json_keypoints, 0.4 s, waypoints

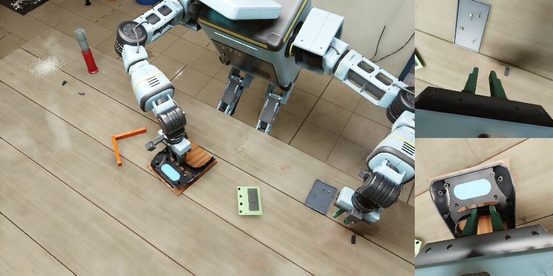R 539 -2 43, -1 -1 -100, -18 -98 1, 26. L 453 561 82, 0 -16 -99, -9 98 -16, 25. Base. Camera 1034 471 1062, -49 -34 -80, -56 83 -1
{"right": {"points": [539.6, -1.2, 163.1, 542.9, 20.2, 42.9, 534.6, -24.5, 43.3]}, "left": {"points": [453.0, 580.3, 200.7, 451.2, 583.3, 78.6, 455.4, 538.7, 85.9]}, "base": [0.0, 0.0, 0.000]}

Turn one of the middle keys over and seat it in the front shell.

{"right": {"points": [539.7, -1.2, 163.3, 542.5, 18.0, 43.1, 535.1, -22.3, 43.5]}, "left": {"points": [458.7, 626.6, 165.5, 453.2, 647.6, 45.4, 464.9, 603.8, 45.7]}}
